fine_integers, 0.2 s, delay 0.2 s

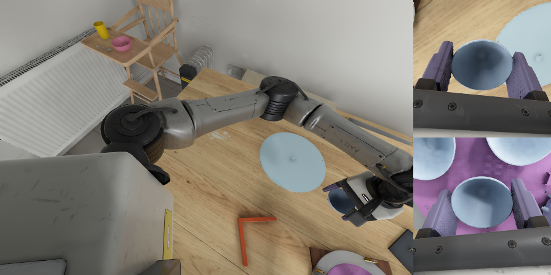R 578 -162 46, 26 -20 -95, -50 -86 4, 66. L 539 100 168, -17 -3 -98, -26 97 1, 66. Base. Camera 166 66 635, 4 49 -87, 100 -8 0
57758,-16243,4589,28794,-7659,4575,6617,53877,9998,16815,3900,-29387,154,6615,0,0,0

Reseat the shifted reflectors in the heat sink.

57654,-16057,4441,28794,-7651,4532,5530,53822,10020,16775,3900,-29383,151,5502,-2,-2,-1
